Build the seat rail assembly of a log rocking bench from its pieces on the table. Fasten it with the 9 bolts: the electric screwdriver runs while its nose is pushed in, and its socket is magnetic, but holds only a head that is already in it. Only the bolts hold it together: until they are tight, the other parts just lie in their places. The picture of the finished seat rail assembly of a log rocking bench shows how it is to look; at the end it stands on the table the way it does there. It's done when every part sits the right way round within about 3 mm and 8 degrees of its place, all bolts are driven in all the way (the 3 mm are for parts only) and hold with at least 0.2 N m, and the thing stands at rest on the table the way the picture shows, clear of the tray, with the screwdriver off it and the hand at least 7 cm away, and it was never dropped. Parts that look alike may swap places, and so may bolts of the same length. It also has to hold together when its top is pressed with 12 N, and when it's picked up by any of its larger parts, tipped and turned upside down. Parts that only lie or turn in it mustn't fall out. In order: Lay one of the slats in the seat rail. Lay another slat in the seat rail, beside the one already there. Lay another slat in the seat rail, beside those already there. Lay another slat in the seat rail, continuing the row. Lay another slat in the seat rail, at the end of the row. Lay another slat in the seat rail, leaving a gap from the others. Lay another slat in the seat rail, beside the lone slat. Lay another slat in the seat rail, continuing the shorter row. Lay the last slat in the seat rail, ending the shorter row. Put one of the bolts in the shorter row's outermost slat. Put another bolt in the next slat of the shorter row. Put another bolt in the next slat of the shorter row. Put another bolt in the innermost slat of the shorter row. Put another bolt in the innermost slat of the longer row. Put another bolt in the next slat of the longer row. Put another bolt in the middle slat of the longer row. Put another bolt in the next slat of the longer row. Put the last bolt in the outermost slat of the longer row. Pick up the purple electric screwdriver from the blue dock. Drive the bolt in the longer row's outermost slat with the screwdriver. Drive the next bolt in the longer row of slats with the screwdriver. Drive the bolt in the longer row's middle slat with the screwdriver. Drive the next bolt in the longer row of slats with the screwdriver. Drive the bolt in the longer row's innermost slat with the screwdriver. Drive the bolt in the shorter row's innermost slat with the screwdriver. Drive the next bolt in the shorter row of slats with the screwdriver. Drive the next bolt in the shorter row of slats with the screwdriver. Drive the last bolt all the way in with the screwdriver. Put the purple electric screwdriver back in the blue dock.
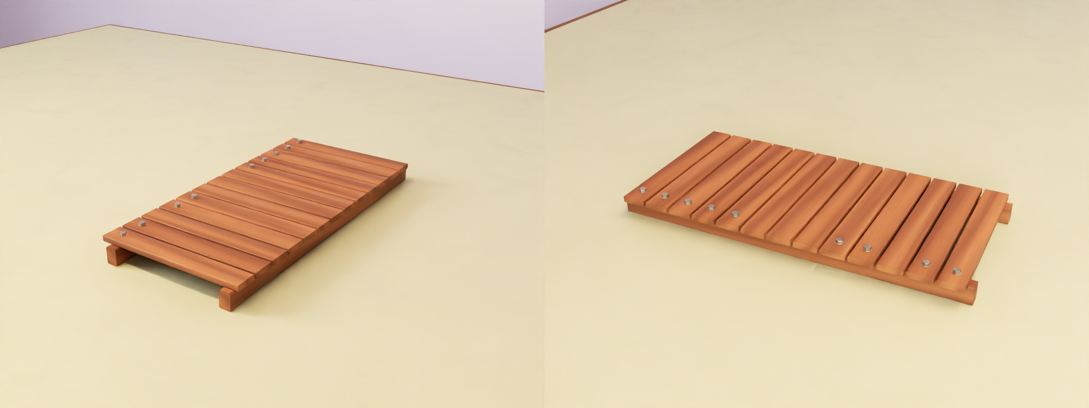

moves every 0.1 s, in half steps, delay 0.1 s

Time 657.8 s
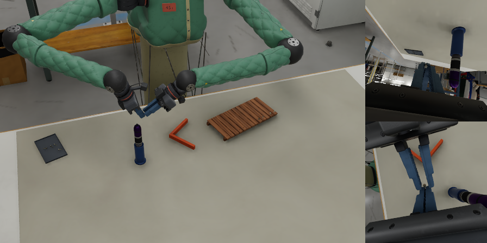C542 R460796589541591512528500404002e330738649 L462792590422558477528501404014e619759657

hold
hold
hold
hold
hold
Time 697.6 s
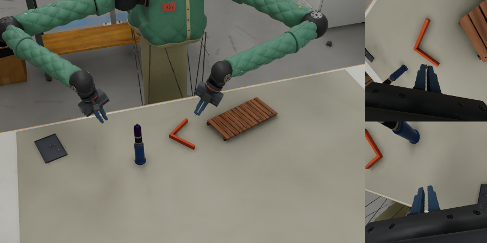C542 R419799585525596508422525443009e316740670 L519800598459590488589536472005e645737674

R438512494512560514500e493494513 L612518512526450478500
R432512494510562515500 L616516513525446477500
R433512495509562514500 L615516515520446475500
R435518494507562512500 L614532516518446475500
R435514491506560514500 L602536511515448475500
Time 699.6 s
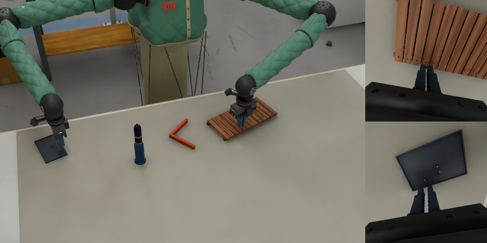C542 R373827579500600500458500591009e309737683 L565823603500600500583500556005e655730685

hold
hold
hold
hold
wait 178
R499500501 L500500503
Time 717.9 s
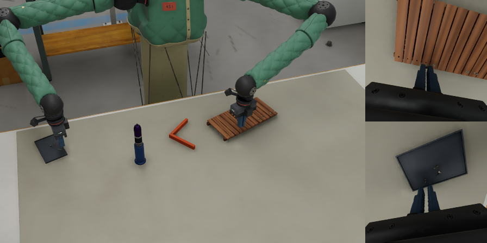C542 R373827578500600500458500591009e309737683 L565823602500600500583500556005e655730685

R487510499500504500500 L499506501
R483520498 L499510501
R486524498500504500500 L500510500
R493522499 L500508500
R497514500 L500504503
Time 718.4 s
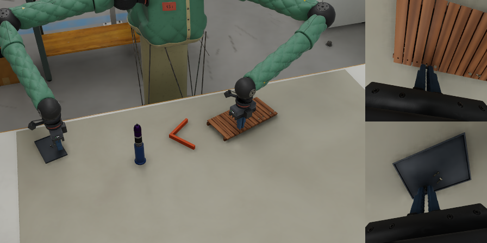C542 R370832578500600500461500592009e309738682 L565825602500600500583500556005e654732684

R499506501 L502502504
hold
hold
hold
R501498501
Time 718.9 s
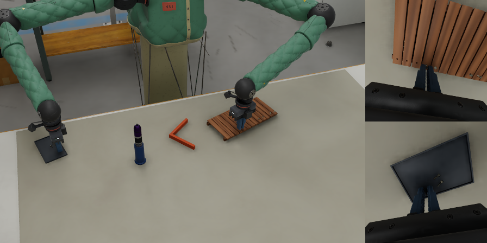C542 R370834577500600500461500592009e310738682 L565826602500600500583500556005e654732684

hold
hold
hold
hold
L501498501
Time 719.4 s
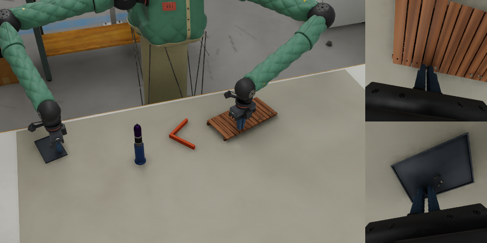C542 R370834577500600500461500592009e310738682 L565826602500600500583500556005e654732684

hold
hold
L500500503
hold
L499500501
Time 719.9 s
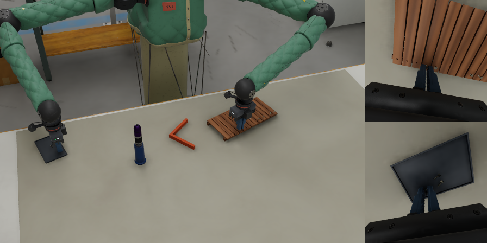C542 R370834577500600500461500592009e310738682 L565826602500600500583500556005e654732684

hold
L501500501
L501502501
L501502501
L501500501
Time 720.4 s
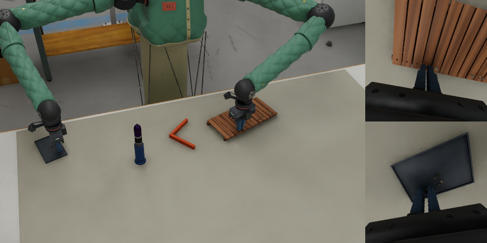C542 R370834577500600500461500592009e310738682 L564827602500600500583500556005e654733684

hold
hold
hold
L500498503
hold
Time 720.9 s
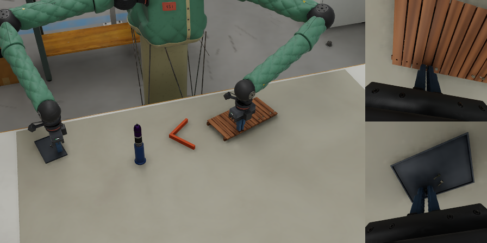C542 R370834577500600500461500592009e310738682 L565827602500600500583500556005e654733684

hold
L501498501
hold
hold
hold
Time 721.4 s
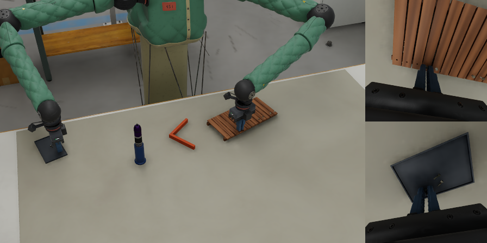C542 R370834577500600500461500592009e310738682 L564827602500600500583500556005e654733684

hold
hold
hold
hold
hold
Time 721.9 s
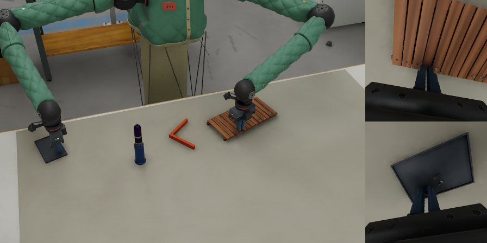C542 R370834577500600500461500592009e310738682 L564827602500600500583500556005e654733684

L501498501500500500514
R500496503 L501498501500500500505
hold
R501494501500500500503 L500498503
R501494501500500500503
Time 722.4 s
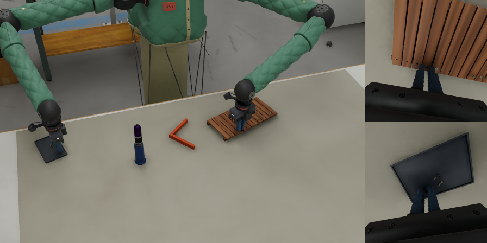C542 R370834577500600500461500592009e310738682 L565828602500600500583500556010e654733684

R501496501499500501495
hold
hold
R500496503
hold
R496496499
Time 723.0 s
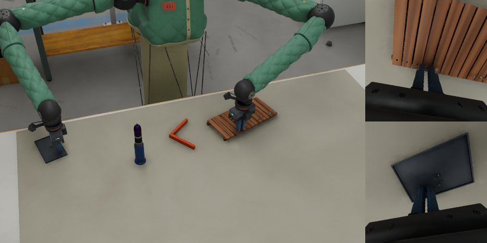C542 R370834577500600500461500592006e310738682 L564827602500600500583500556010e654733684

R493496496
R493496493
R493496493500500500505
hold
hold
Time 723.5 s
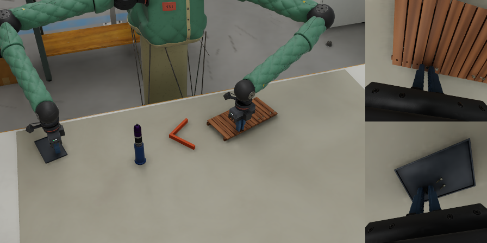C542 R368834576500600500461500592011e310739682 L564827602500600500583500556010e654733684

R500494503
hold
R507496504
R513496507
R514496508
